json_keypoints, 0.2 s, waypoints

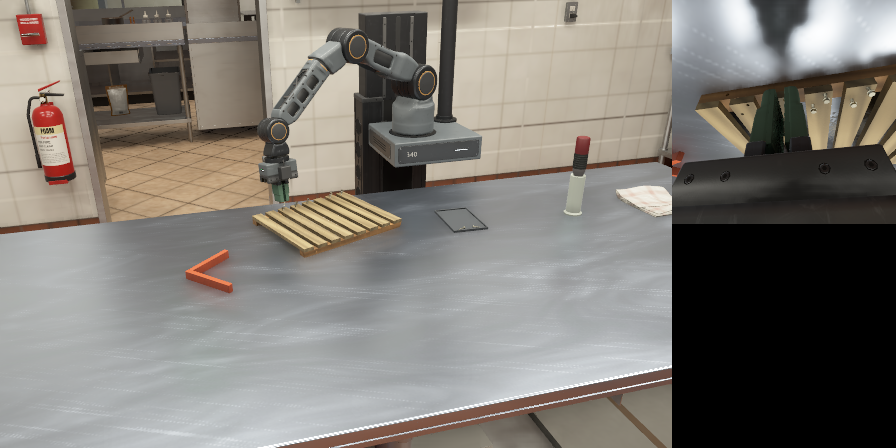R 321 -495 52, 14 4 -99, -35 94 -1, 6. Base. Camera 1879 -716 638, -89 22 -40, 25 97 -2
{"arm": {"points": [304.9, -499.9, 170.9, 326.0, -507.1, 52.2, 316.8, -482.6, 52.0]}, "base": [0.0, 0.0, 0.000]}

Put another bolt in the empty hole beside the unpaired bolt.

{"arm": {"points": [305.7, -500.1, 166.3, 325.4, -505.0, 47.6, 318.4, -486.2, 47.4]}, "base": [0.7, -0.1, 0.000]}
